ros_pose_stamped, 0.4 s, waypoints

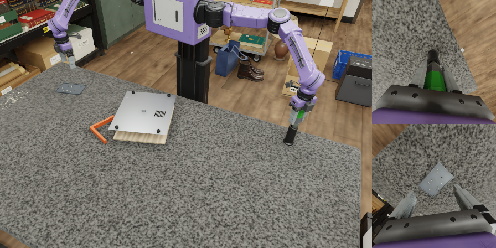R 510 -392 158, 0 -1 -100, 18 98 0, 94. L 192 767 135, -2 -2 -100, -85 52 0, 37. Base. Camera 1252 941 919, -62 -45 -65, -60 80 1
right_pose: {position: {x: 0.5102, y: -0.3921, z: 0.1578}, orientation: {x: 0.092, y: 0.996, z: -0.003, w: 0.001}}
right_gripper: {position: 0.0940}
left_pose: {position: {x: 0.1922, y: 0.7670, z: 0.1354}, orientation: {x: 0.488, y: -0.873, z: 0.006, w: 0.014}}
left_gripper: {position: 0.0370}
base: {forward: 0.0000, left: 0.0000, turn_left: 0.000}

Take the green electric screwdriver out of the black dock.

right_pose: {position: {x: 0.5102, y: -0.3923, z: 0.1577}, orientation: {x: 0.092, y: 0.996, z: -0.002, w: 0.001}}
left_pose: {position: {x: 0.1918, y: 0.7656, z: 0.1303}, orientation: {x: 0.487, y: -0.873, z: 0.005, w: 0.013}}
left_gripper: {position: 0.0270}
base: {forward: -0.0001, left: 0.0000, turn_left: 0.000}
